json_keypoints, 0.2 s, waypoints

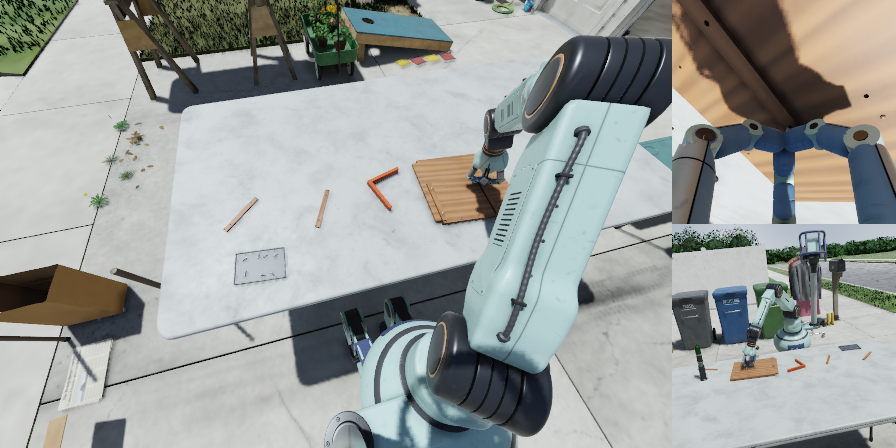R 404 -426 35, -6 -35 -94, 94 30 -18, 0, tips 0 -8 132, 7 4 133, -7 4 132. Base. Head -14 62. Camera 41 194 650, 46 -11 -88, -24 -97 0
{"arm": {"points": [412.2, -384.9, 147.0, 395.1, -429.5, 36.5, 413.9, -423.4, 33.0], "thumb": [0.0, -7.8, 131.9], "index": [6.7, 3.7, 132.6], "middle": [-6.6, 3.8, 131.8]}, "base": [0.0, 0.0, 0.000], "head": [-0.245, 1.081]}

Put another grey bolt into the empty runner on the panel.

{"arm": {"points": [412.2, -384.8, 145.5, 395.1, -429.5, 35.0, 413.8, -423.4, 31.5], "thumb": [0.0, -4.9, 130.3], "index": [1.0, 0.9, 128.0], "middle": [-3.6, 1.9, 129.8]}, "head": [-0.247, 1.079]}
